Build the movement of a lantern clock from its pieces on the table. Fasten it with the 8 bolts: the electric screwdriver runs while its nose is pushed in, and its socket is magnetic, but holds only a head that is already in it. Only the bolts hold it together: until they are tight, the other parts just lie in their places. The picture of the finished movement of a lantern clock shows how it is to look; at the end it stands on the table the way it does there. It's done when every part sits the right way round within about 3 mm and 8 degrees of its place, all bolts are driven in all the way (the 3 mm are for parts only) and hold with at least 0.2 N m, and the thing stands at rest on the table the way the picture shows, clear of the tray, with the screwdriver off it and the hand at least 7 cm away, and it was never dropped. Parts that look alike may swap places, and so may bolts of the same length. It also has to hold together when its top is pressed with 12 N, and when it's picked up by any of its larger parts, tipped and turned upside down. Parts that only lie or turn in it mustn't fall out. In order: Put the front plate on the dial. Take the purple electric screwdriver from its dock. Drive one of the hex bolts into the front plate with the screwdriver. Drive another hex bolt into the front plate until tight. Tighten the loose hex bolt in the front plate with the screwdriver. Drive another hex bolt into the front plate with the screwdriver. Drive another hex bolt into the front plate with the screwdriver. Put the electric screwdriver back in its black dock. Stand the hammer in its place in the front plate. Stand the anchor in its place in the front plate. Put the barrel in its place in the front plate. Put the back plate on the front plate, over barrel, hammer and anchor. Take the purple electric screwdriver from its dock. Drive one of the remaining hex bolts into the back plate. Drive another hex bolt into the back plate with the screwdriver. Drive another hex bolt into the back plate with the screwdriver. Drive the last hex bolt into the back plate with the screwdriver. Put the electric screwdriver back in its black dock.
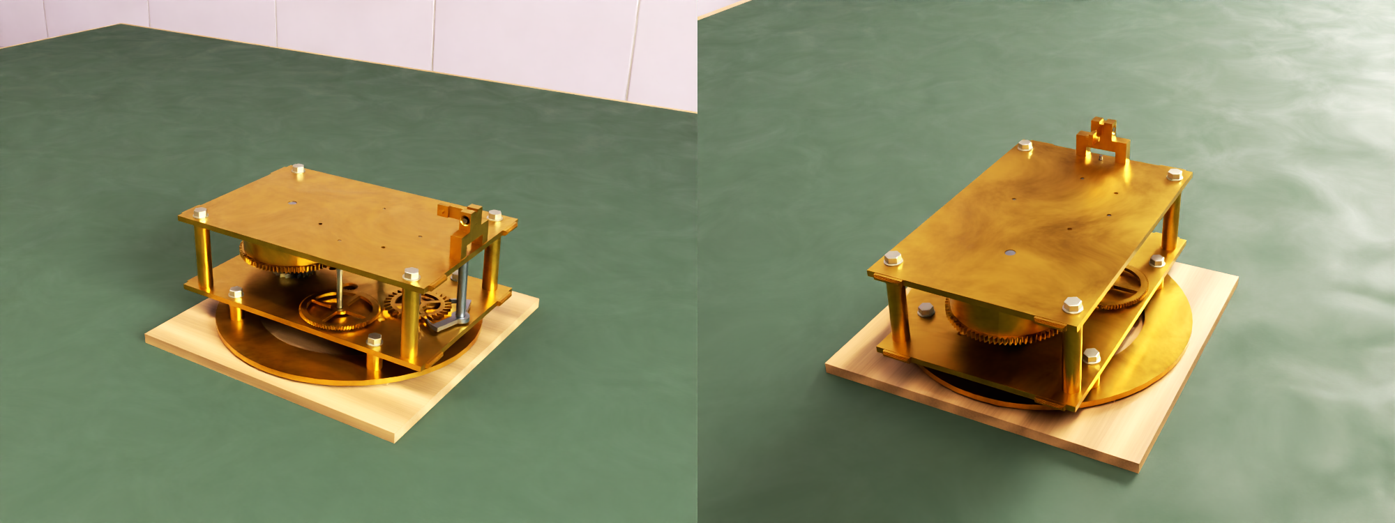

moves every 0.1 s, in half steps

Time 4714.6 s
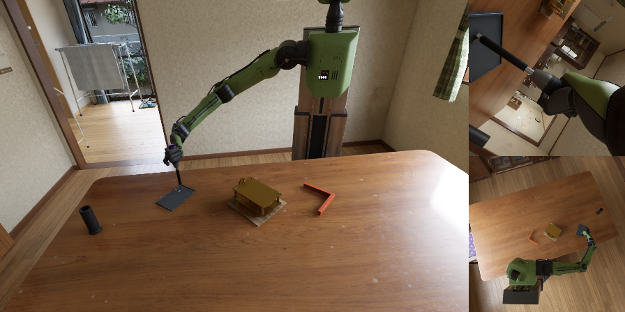C530 R421624460437505423577504437000t535563603i520537568m505536568r490533562e485584550

R500510502502504500500m500511491
R500510502502506500500
R500512500
R500512500502506500500
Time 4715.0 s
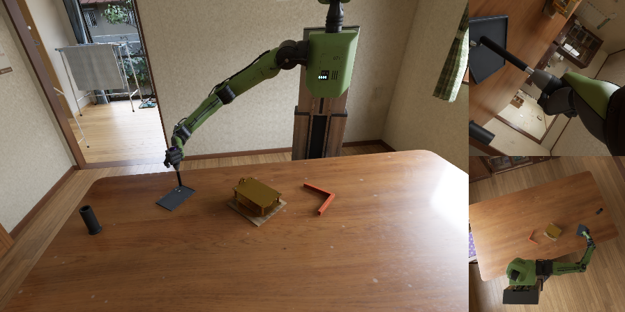C530 R420627461434505425575504434000t535563603i520537568m505536568r490533562e486585550

R498512500r500511491
R500510502500504500500
R500514502500504498500
R498508500500506500500
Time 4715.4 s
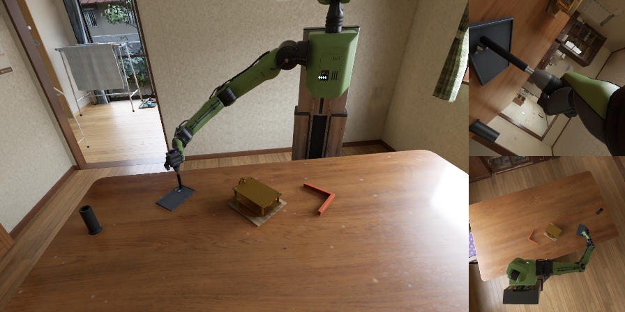C530 R420630461432505427573504432000t535563603i520537568m505536568r491533562e487588549

R496506499502506500500
R492502500502506500500i501509488
R489500499501506498500
R487498499502506500500m500512492
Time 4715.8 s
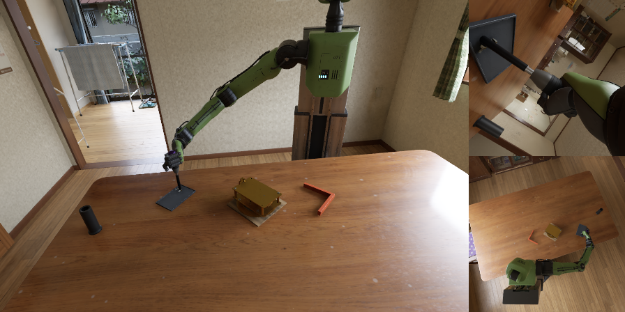C530 R418630461428505430570504429000t535563603i520537568m505536568r491533562e488588548

R489498499500506500500
R491498498500504500500
R493498496500504498500
R495498495502504500500
